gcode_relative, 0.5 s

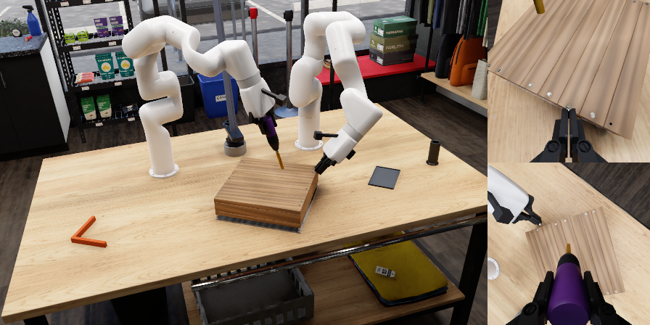R 478 10 338, 9 31 -95, 62 -76 -18, 36. L 472 208 133, -5 -68 -73, -99 15 -7, 2. Camera 1753 -376 946, -85 20 -49, 26 96 -6

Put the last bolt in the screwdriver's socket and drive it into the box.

T1 G91 G1 X0.0 Y-0.1 Z0.0 A0.0 B0.0 C0.0 S0.0
T2 G91 G1 X13.3 Y-89.6 Z12.7 A-12.1 B5.4 C1.8 S0.0
